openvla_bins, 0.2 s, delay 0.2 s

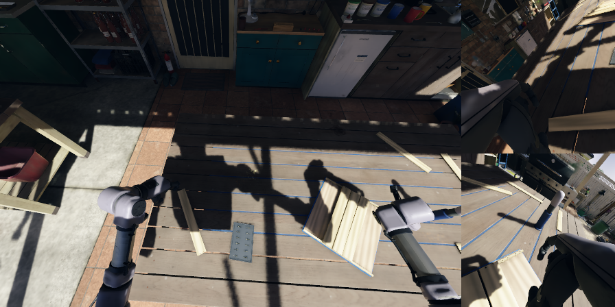R 656 261 695, -6 42 90, 99 15 0, 30, tips 15 15 108, 24 77 110, 5 43 74, -11 40 66, -27 38 59. L -263 174 696, 0 50 87, -63 67 -39, 30, tips 16 -16 109, 24 -77 110, 5 -44 74, -11 -40 66, -27 -38 60. Base. Head 0 60. Camera 1595, 0 -50 -87

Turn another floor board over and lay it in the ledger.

111 114 128 128 115 101 81 128 128 128 128 128 128 128 128 128 128 128 128 128 128 128 147 153 135 129 139 145 79 128 128 128 128 128 128 128 128 128 128 128 128 128 128 128 128 128 128 128 128
